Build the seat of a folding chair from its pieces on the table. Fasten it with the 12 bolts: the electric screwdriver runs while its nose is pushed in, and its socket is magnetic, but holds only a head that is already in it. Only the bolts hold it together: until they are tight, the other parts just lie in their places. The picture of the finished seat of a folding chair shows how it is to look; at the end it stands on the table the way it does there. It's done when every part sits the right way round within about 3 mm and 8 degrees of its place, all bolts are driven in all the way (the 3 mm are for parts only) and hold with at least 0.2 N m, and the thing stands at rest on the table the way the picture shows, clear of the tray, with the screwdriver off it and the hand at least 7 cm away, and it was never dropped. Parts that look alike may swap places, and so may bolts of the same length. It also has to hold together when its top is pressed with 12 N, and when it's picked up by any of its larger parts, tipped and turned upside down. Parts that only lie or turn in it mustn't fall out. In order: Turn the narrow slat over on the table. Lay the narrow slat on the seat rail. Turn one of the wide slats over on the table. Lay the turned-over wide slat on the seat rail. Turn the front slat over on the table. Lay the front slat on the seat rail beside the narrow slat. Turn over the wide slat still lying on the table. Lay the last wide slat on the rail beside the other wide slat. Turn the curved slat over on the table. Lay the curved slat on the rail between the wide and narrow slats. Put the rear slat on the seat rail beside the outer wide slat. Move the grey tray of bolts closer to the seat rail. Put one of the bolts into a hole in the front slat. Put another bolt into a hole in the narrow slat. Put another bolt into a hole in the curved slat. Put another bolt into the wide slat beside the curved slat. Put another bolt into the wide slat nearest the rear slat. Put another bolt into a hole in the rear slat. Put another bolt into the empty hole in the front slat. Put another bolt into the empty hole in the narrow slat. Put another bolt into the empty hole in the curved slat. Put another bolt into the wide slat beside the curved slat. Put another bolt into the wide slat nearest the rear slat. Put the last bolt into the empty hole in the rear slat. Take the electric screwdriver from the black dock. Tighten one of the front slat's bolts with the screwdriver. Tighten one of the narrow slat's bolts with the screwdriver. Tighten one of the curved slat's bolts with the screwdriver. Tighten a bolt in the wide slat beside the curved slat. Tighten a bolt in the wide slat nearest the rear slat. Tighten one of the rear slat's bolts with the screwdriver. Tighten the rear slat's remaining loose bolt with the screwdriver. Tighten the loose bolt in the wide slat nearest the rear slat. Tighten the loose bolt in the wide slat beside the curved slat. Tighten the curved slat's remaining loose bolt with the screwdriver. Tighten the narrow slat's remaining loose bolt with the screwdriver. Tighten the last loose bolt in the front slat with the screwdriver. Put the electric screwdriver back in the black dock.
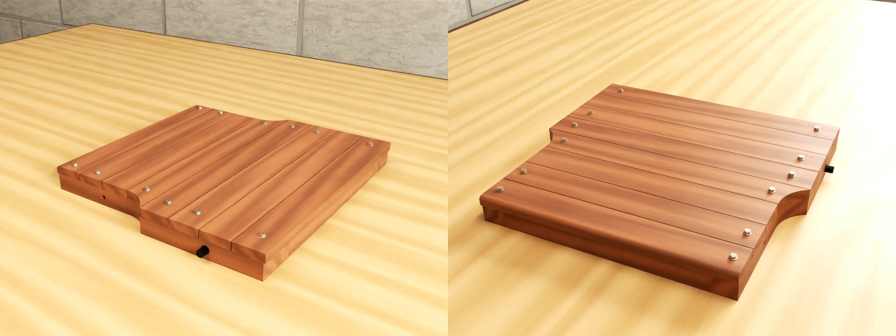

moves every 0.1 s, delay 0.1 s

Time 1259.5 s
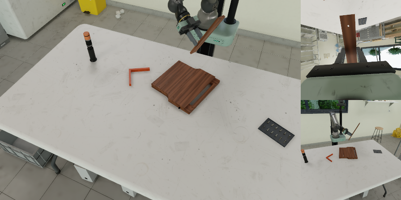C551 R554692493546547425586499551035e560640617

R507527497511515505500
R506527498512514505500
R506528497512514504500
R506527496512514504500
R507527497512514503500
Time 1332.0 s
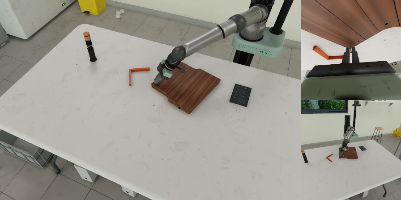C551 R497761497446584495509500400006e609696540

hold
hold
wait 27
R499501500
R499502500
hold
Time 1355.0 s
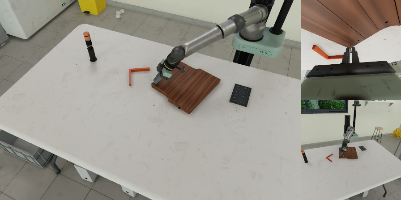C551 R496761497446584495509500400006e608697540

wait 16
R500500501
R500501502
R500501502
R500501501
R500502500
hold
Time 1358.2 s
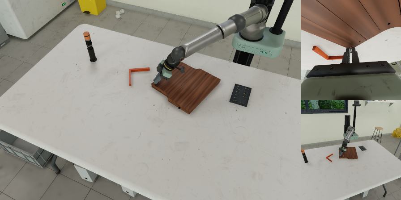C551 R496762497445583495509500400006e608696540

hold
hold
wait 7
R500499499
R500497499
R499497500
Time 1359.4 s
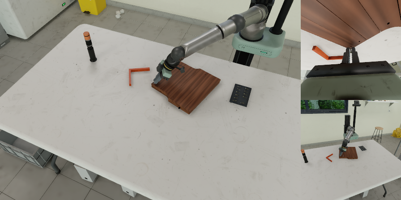C551 R496762497446584495509500400006e608697540

R499497500
R500499500
hold
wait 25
R499500500
R499501499
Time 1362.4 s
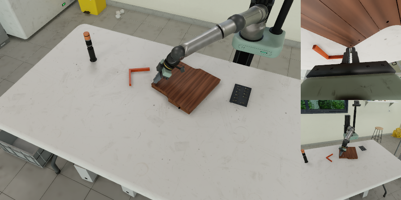C551 R496761497446584495509500400006e608696541

hold
R500502500
R500502501
R500502500
R500501500
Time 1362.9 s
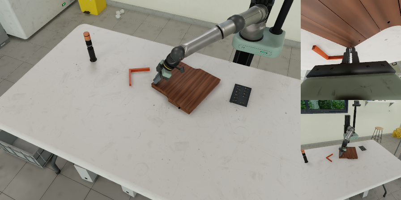C551 R495762497446584495509500400006e607697541

R500502500
hold
R500501500
R500502500
R500504500
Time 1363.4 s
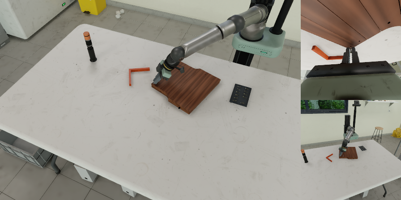C551 R495762497446584495509500400006e607697541

R500500500
hold
hold
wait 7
R499499500
R499498500
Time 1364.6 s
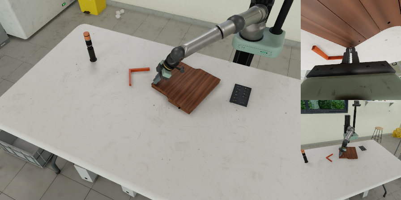C551 R495762497446584495509500400006e607697541

R500497500
R500497500
R500498500
hold
hold
hold
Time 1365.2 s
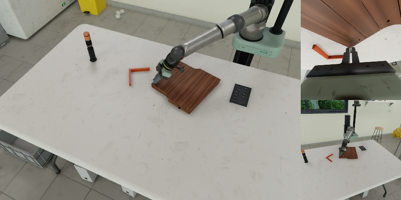C551 R495761497446584495509500400006e607697541

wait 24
R501500500
R503500500
R504500500
R504501500
R502502500
R500503500
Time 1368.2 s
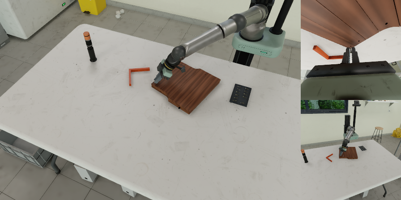C551 R497761497446584495509500400006e609695540

hold
R500502500
hold
R499501500
hold
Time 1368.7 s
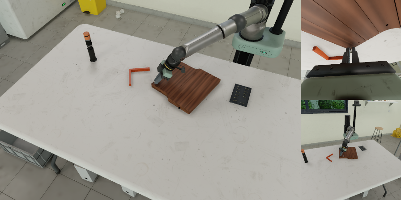C551 R497762497446584495509500400006e609696540

R499501500
R500503500
R501504500
R500500500
hold
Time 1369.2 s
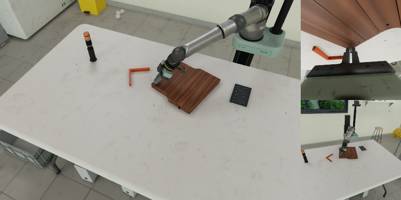C551 R496762497445583495509500400006e609696540

hold
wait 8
R500499500
R500497500
R500496500
R500497500
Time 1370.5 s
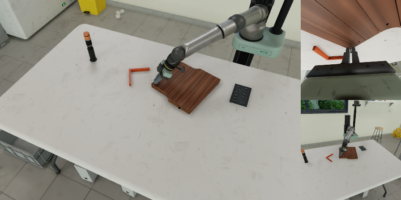C551 R496762497446584495509500400006e608696540

hold
hold
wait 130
R501500499
R501501499
R501502500
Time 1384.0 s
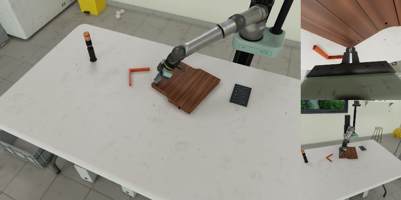C551 R497761497446584495509500400006e608696540

R501503501
R501502500
R500502500
hold
R499501500
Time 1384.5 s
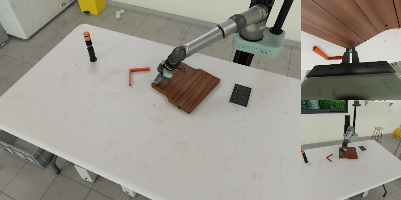C551 R497762497446584495509500400006e609696540

hold
R499502500
R499503500
R500503500
R500503500
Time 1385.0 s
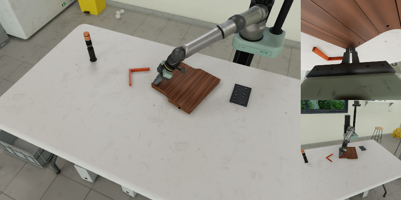C551 R497763497446584495509500400006e608697540

hold
R500501501
hold
hold
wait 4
R500500500500500500514
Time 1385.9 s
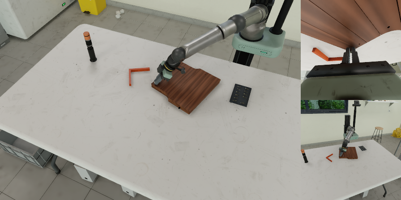C551 R497764497446584495509500400006e608697540

R500500500500500500506
hold
hold
hold
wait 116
R500497500
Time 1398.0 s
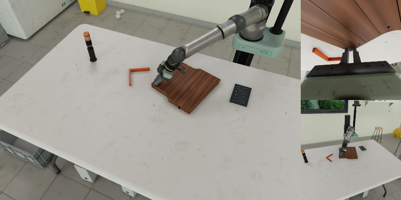C551 R497764497446584495509500400012e608697540

R501492500
R508489499500501497500
R517489498500503493500
R528489497501504489500
R538489496501505485500
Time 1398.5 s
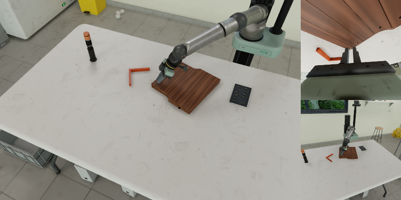C551 R500760497450587496507500400012e610694540

R544491494500506483500
R546493493500507482500
R547495493500507482500
R547496494500506482500
R548497495499506482500
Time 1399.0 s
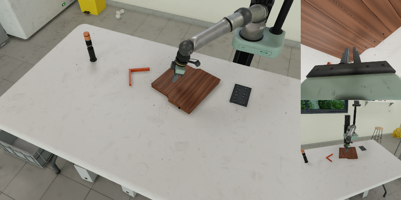C551 R526755494481598501495500400012e614687540

R547498494498506482500
R547499493498506481500
R547501492498507481500e506495499
R547502492497507482500
R546502492497506482500
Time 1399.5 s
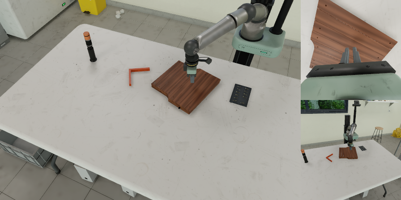C551 R552755490515599498483501402012e618681541

R545503493496506482500
R545505492496506482500
R545505492495506483500
R544506492495506483500
R545507491495507483500
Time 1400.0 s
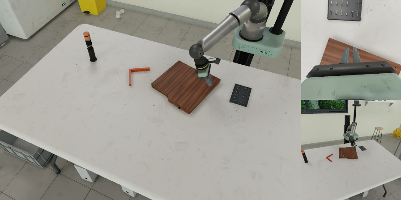C551 R577757486545589487471500404012e621675542

R545511490494507483500
R544512491494506484500e504497500
R541512493494505485500
R533510494495504487500
R521507496496504491500
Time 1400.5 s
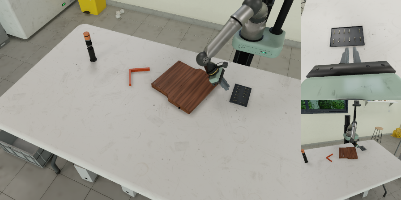C551 R599763482565571474462501408012e624672543

R511505498498502495500
R505502500
hold
hold
hold
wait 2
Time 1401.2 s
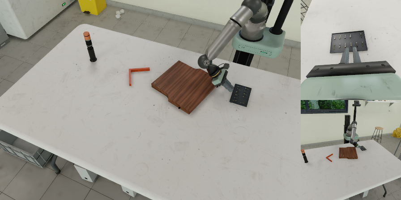C551 R606765481570564469459501409012e623673544

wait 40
R502502499
R507507496500501500500
R512511494
R513511494500501500500
R511509495
R509508496
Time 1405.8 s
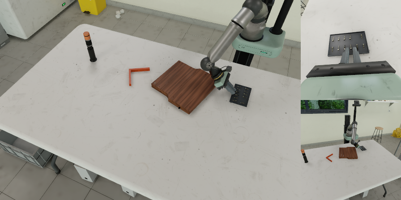C551 R610769479570564468458502409012e624674542

R508507496
hold
hold
R500502500500500501488
hold
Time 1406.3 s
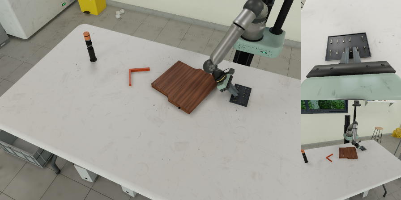C551 R613771478570564468457501410012e625674541

hold
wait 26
R500500501
R500496501
R497491501501500501500
R488486503502499504500
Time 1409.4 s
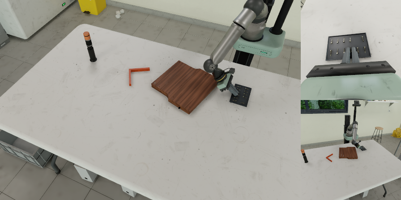C551 R613770478569565468457501410006e626673541

R477485505504497508500
R466484507505495512500
R458484508506493515500e503500498
R454485508507493517500
R454488507507494517500
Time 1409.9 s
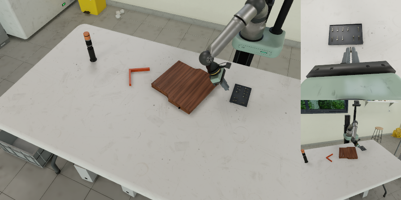C551 R596761481556580480465501406006e627671542

R454490507506494517500
R454492506505493518500
R454493505505493518500
R453494505504494518500
R453495506504494518500
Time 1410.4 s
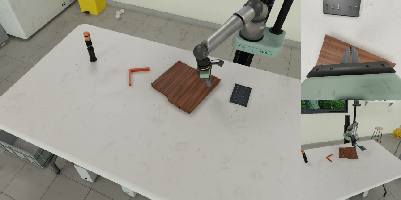C551 R570756484528596494477501403006e625675540

R453495506504494518500
R454497505503494518500
R453498506502493518500
R453499506502493518500e497510496
R453499506502494518500
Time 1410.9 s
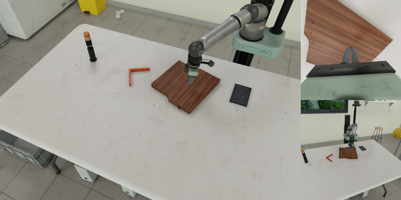C551 R547753487498600501487501401006e621681539

R454501505501494519500
R452503505500493519500
R452506505501493518500
R452508505500494518500
R453510505499494518500
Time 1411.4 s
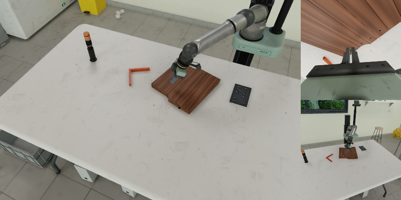C551 R518754490462592500501501400006e617687538

R460512504499495515500
R477514501500497509500
R491513500500498505500
hold
R500502500499500500500
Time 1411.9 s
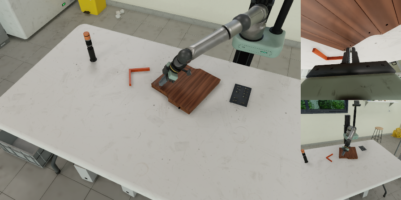C551 R504760491445583497508501400006e614694537

hold
hold
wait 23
R501502500
R502503500
R501502500
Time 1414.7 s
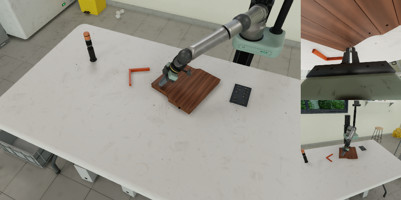C551 R504761491445584496507500400006e614694537

R500501500
R500502500
R500502500
R499501500
R499501500
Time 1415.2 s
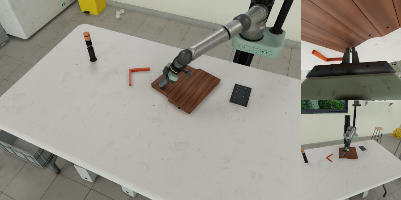C551 R504762491445584496507500400006e614694537

R500502500
R501503500
R501504500
R500503500
R500502500
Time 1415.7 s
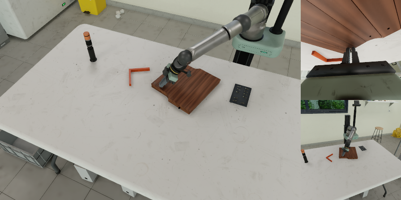C551 R504763491445584496507500400006e614694537

hold
hold
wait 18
R500500500500500500514
R500500500500500500506
hold
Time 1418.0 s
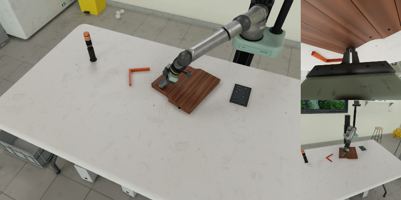C551 R504764491445584496507500400006e614695536

hold
hold
hold
hold
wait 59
R500498500
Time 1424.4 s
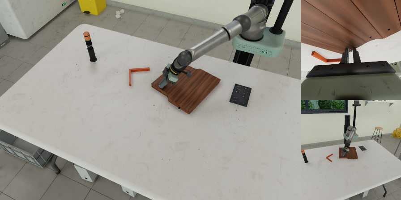C551 R504764491445584496507500400012e614695536

R500493500
R504489500500501498500
R513489500500502495500
R524489499501503490500
R536489499501505486500
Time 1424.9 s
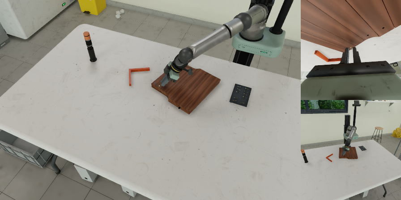C551 R508759491450587497505500400012e615692537

R542490499500506483500
R544491498500506482500e506490502
R543493498500506482500
R544495498499506482500
R544496499499507482500
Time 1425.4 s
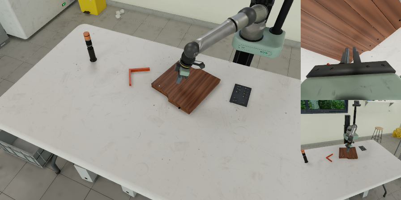C551 R531755490479598501495500400012e619685538

R545499498499507482500
R545501497498506482500
R546501498497506481500
R546501499497506481500
R544502498497506482500
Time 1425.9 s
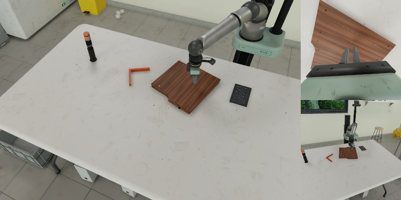C551 R555754489512599498482501402012e622678540

R544503497496506482500e506490503
R544504496495506482500
R544505496495506483500
R543506498495507483500
R544507498495507483500
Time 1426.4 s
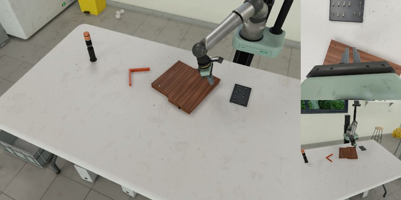C551 R580757488542590488471500404012e625672543

R543509497495506483500
R542512496494506483500
R541512497493506484500
R535510497494505486500
R524508498496503490500
